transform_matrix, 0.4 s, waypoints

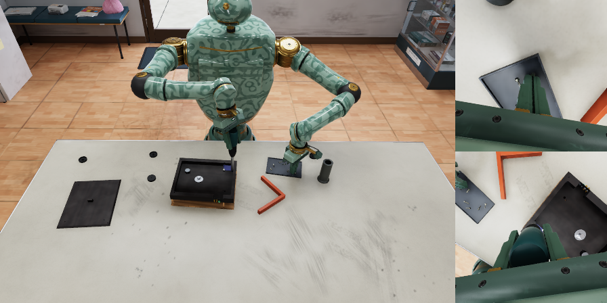R 498 11 197, 18 18 -97, 73 -68 0, 37. L 462 263 15, 0 0 -100, 70 -72 0, 1. Base. Camera 1406 -3 991, -74 -1 -68, -1 100 0
right matrix: 0.659 0.731 0.177 0.498 0.708 -0.682 0.183 0.011 0.254 0.005 -0.967 0.197; gripper: 0.037
left matrix: 0.718 0.696 0.000 0.462 0.696 -0.718 -0.002 0.263 -0.002 0.002 -1.000 0.015; gripper: 0.001
base: 0.000 0.000 0.000

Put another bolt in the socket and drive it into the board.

right matrix: 0.659 0.732 0.170 0.498 0.708 -0.681 0.188 0.012 0.253 -0.003 -0.967 0.192; gripper: 0.000
left matrix: 0.718 0.696 -0.002 0.461 0.696 -0.718 -0.003 0.263 -0.003 0.001 -1.000 0.018; gripper: 0.000
